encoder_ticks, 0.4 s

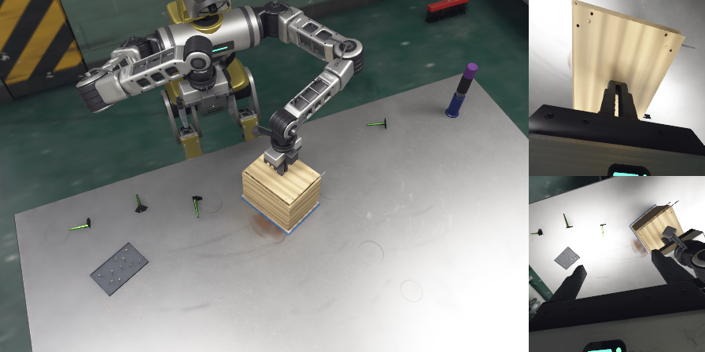R joints 117 29 -77 92 -64 114 -109, 389 -109 1173, 0 0 -100, 0 100 0, 110. L joints 98 25 -100 93 97 -83 92, 458 75 925, 0 1 -100, -43 90 0, 7. Torso joints 377. Base. Camera 1249 -285 2148, -53 20 -82, 37 93 -1
3377,2377,1177,3091,1324,3345,812,110,3165,2331,907,3103,3152,1105,3099,7,377,0,0,2048

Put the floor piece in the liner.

3377,2377,1177,3091,1324,3345,812,110,3162,2331,906,3103,3149,1108,3099,0,377,0,0,2048
